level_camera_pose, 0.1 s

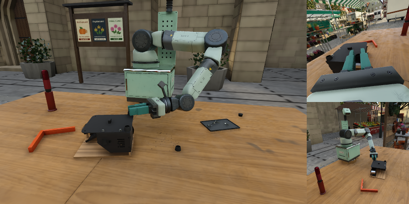R -84 236 596, -95 4 -30, -31 0 95, 19. Camera 353, 0 32 95, 100 0 0
R479559399405504470469500595019

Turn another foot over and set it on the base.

R479560399405504470470500595000
